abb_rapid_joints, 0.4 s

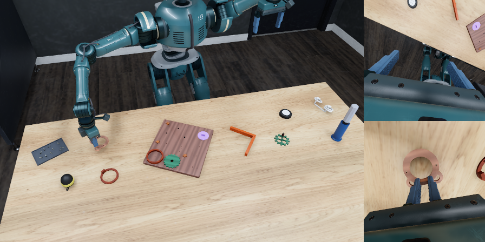R joints 85 78 -103 67 -84 73 -116, 409 -610 50, 0 0 -100, 97 24 0, 17. L joints 136 44 -100 87 123 -114 47, 413 246 447, 0 0 -100, 0 -100 0, 110. Torso joints 339. Base. Camera 1339 -556 1044, -64 27 -72, 39 92 -1
T_ROB_R: MoveAbsJ [84.7,78.2,-102.5,66.8,-84.1,73.2,-115.8], vmax, fine, tool0;
T_ROB_R: g_MoveTo 16.8;
T_ROB_L: MoveAbsJ [136.1,44.1,-99.6,86.5,122.8,-114.2,46.9], vmax, fine, tool0;
T_ROB_L: g_MoveTo 110.0;
Set_torso [339.2];
Set_base [0.0,0.0,0.0];

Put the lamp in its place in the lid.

T_ROB_R: MoveAbsJ [86.1,79.0,-101.5,67.5,-84.9,75.6,-115.7], vmax, fine, tool0;
T_ROB_R: g_MoveTo 0.0;
Set_base [0.0,-0.3,0.0];
